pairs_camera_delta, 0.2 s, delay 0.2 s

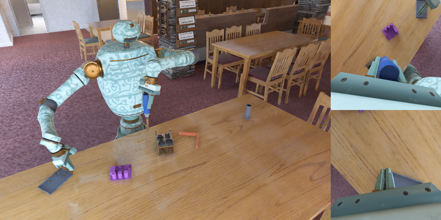R -493 303 1191, 21 77 61, 6 61 -79, 3. L -101 -24 1186, -20 94 27, -77 -32 55, 32. Base. Camera 930, -2 -85 -52

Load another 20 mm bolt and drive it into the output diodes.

R: position x=+71 y=-29 z=+18 rotation rx=+12.9 ry=+31.3 rz=+8.5 grip=-2 | L: position x=-2 y=-2 z=-6 rotation rx=-0.5 ry=+0.0 rz=+0.1 grip=-32 | base forward=+0 left=+0 turn_left=+0.0
